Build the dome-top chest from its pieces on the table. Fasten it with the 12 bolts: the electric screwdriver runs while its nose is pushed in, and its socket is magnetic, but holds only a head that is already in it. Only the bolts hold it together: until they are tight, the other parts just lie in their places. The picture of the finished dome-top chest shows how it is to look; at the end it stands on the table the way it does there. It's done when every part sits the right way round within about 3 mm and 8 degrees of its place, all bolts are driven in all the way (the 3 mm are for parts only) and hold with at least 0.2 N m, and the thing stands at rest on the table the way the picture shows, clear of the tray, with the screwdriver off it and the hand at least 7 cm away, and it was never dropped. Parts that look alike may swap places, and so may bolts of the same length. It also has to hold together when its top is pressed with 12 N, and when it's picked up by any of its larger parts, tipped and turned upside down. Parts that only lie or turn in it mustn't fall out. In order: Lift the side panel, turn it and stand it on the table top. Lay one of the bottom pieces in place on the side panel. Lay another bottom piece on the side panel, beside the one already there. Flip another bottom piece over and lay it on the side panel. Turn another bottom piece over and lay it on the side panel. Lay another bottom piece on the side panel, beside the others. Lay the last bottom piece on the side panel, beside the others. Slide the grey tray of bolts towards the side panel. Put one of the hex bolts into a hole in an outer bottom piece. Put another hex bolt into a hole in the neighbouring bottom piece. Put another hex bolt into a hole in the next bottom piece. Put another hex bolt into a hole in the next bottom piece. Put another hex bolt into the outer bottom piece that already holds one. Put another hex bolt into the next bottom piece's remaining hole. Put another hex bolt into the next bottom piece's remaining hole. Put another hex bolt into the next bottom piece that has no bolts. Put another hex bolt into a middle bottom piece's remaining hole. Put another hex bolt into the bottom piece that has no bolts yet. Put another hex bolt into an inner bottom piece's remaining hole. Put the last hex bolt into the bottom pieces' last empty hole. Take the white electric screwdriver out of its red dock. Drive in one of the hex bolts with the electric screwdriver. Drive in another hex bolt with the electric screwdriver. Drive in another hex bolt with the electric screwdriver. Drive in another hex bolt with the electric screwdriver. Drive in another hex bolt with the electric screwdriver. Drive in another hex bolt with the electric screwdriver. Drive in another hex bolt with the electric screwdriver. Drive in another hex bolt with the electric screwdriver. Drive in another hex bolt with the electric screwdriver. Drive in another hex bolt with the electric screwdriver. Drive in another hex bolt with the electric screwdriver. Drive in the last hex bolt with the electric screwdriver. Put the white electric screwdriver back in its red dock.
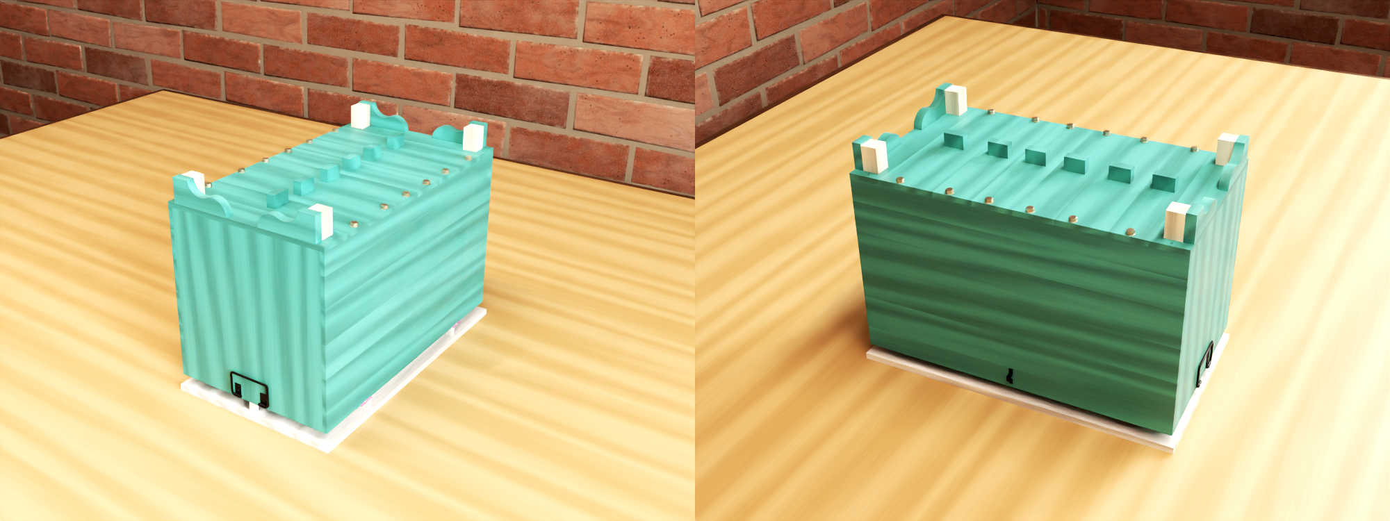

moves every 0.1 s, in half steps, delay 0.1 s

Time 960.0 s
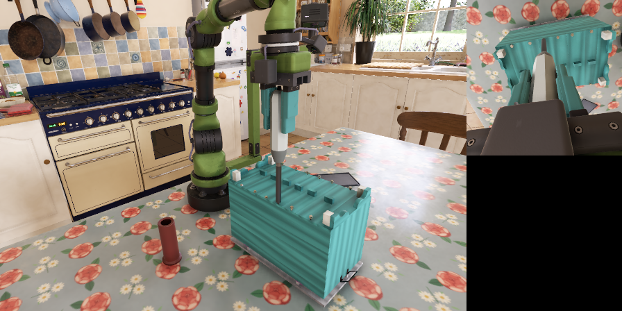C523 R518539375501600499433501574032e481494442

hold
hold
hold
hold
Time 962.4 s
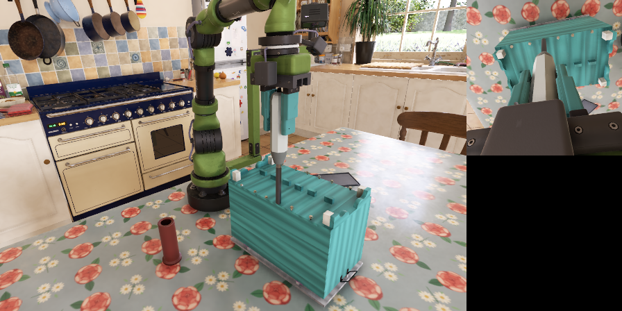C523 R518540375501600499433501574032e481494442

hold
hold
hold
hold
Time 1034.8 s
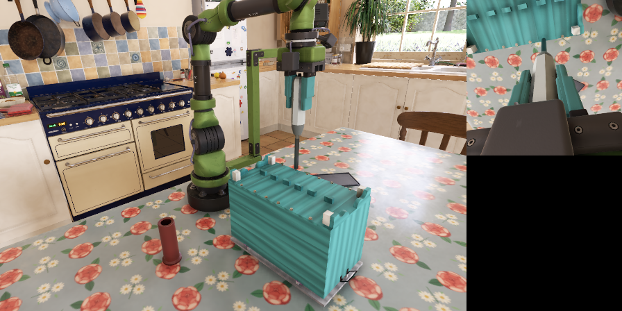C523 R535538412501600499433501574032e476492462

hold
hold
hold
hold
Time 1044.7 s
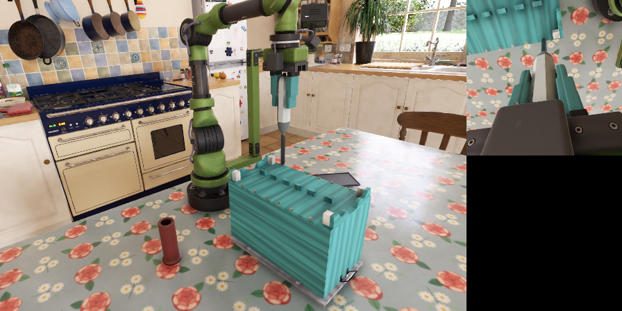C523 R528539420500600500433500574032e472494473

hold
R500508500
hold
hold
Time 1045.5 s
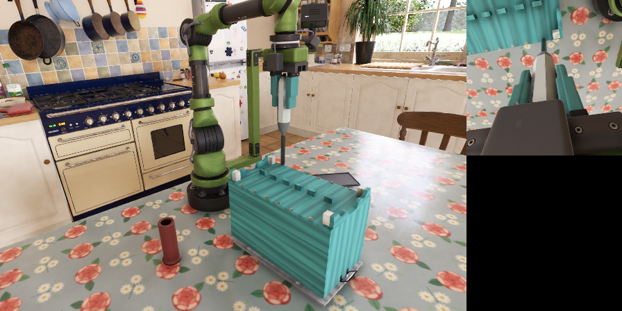C523 R528539420500600500433500574032e472494473

R500508500
hold
hold
hold
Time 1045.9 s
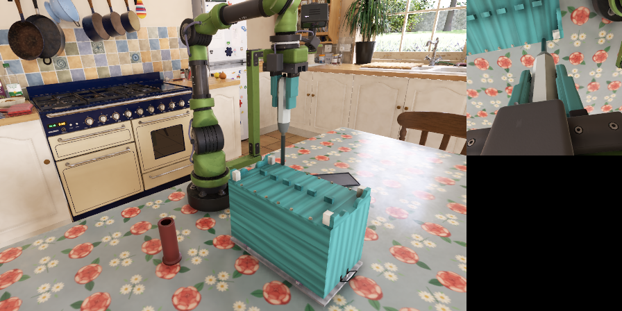C523 R528539420500600500433500574032e472494473

hold
hold
R500508500
hold
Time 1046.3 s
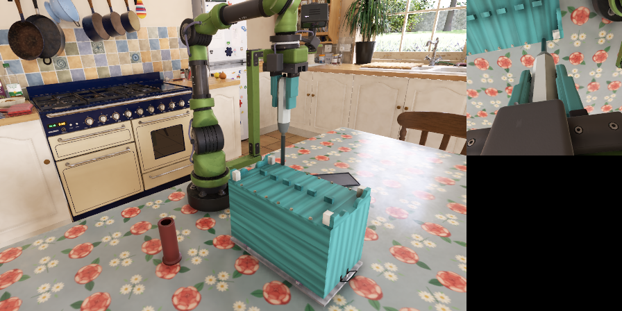C523 R528539420500600500433500574032e472494473

hold
hold
hold
hold
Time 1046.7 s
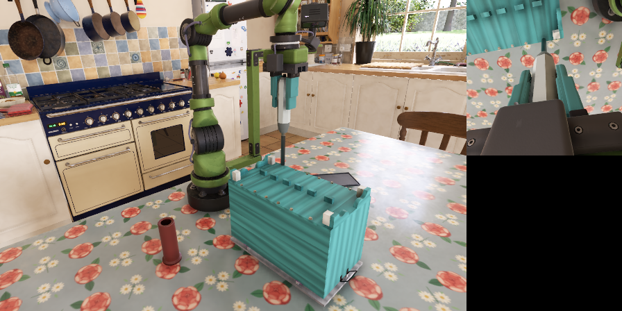C523 R528539420500600500433500574032e472494473

hold
hold
hold
hold
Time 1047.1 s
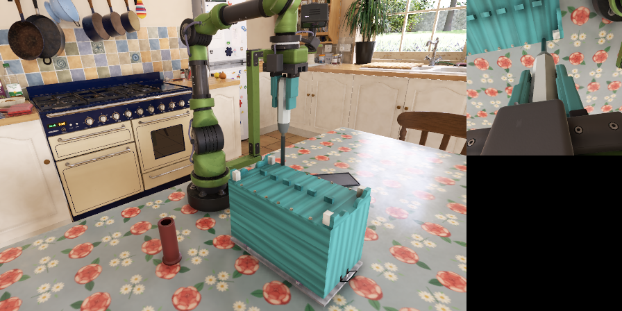C523 R528539420500600500433500574032e472494473

hold
hold
hold
hold
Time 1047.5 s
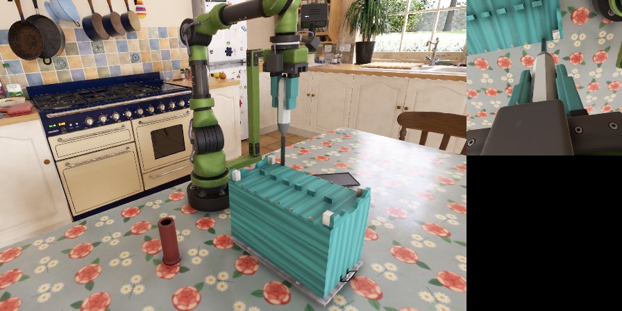C523 R528540420500600500433500574032e472494473

hold
hold
hold
hold
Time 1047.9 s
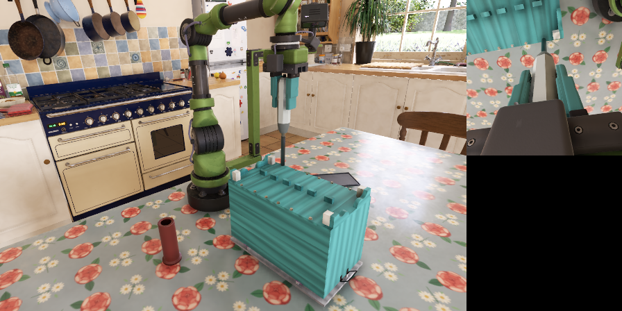C523 R528540420500600500433500574032e472494473

hold
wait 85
R500494500
R500474500
R494450495
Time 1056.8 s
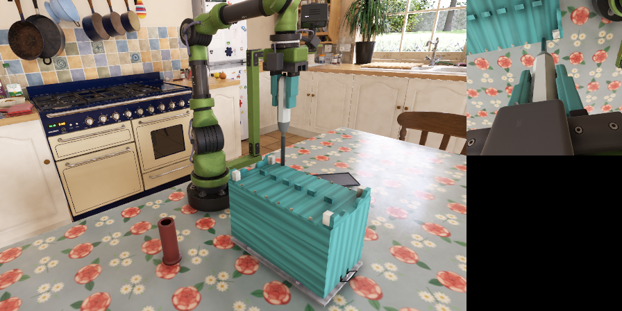C523 R528538420500600500433500574032e472494473

R481426489498504499500
R459428478497508500500
R433446463494512501500
R413468453494516501500
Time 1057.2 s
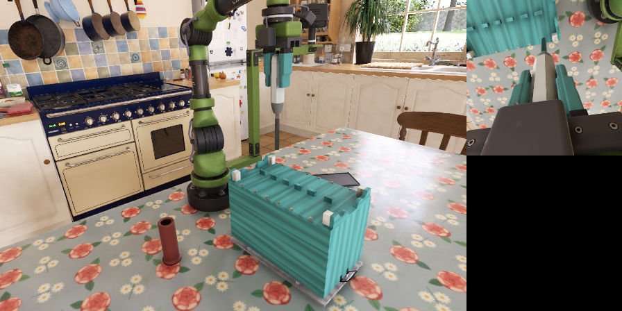C523 R522525417501600498436502577032e473493471

R405486450496516502500
R401500452496516502500
R400508454496516502500
R402516458499514502500
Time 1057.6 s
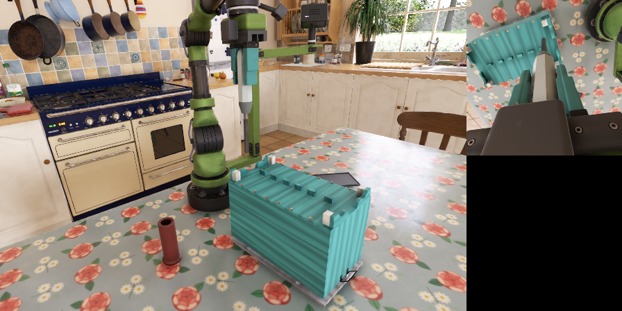C523 R502523406500600495445504584032e472494474

R404524459502512501500
R404532459502514501500
R406536463503514500500
R409542465503512500500
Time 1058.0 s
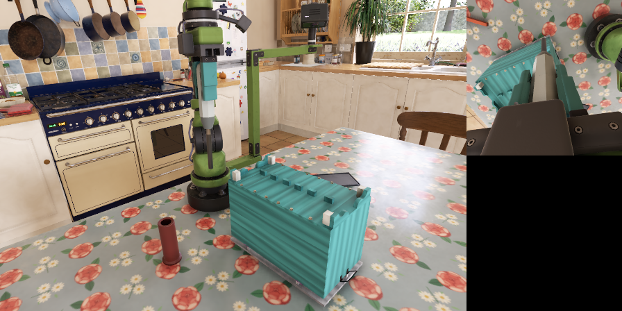C523 R481529397499600496454503589032e472494473

R410548467503512500500
R414556469503512500500
R422564475504512498500
R439578482503508500500
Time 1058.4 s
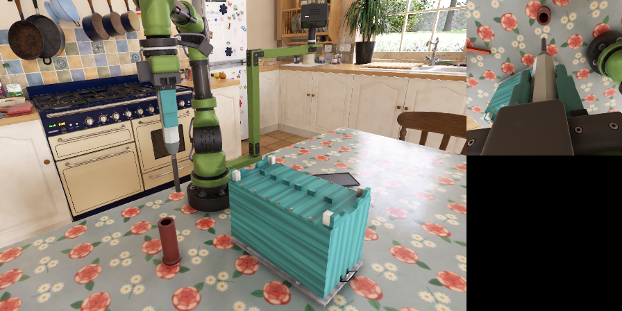C523 R462540390500600499462501593032e473493468

R461590489500504500500
R482598494500502500500
R495604496
R501596498
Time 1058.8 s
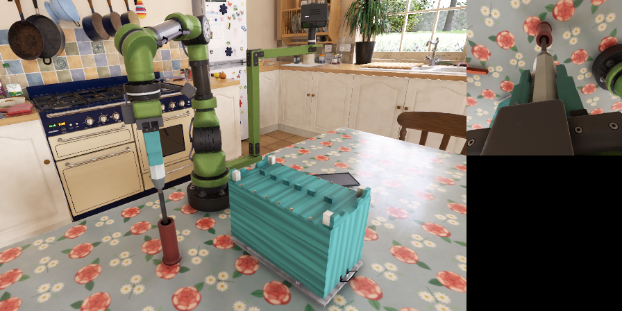C523 R454560387500600500465500594032e473492463

R502580501
R502556501
R502536501
R502522501
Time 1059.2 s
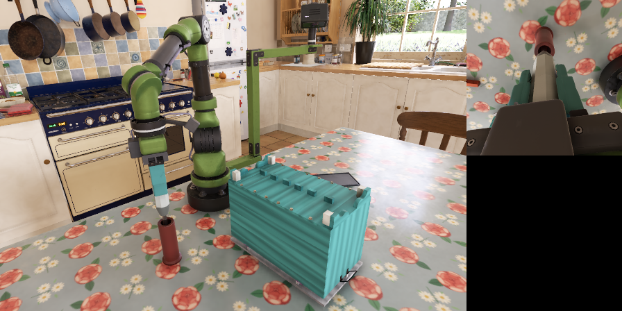C523 R454576387500600500465500594032e473492459

R503514500
R500512500
R500510500
R500510500
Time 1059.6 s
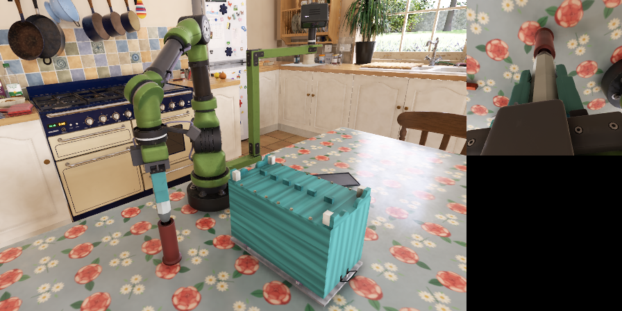C523 R455580387500600500465500594032e473492457

R500510500
R500512500
R500510500
R500506500
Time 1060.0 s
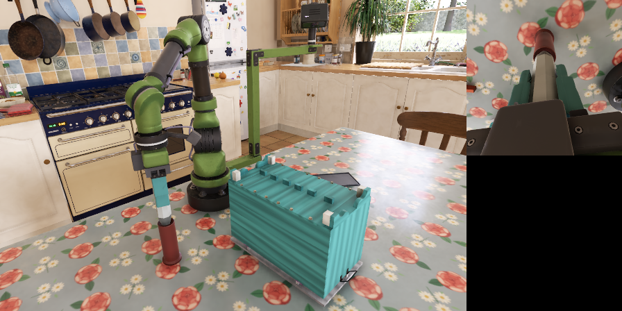C523 R455582387500600500465500594032e473492456

R500502500
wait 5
R500500500500500500524
hold
hold
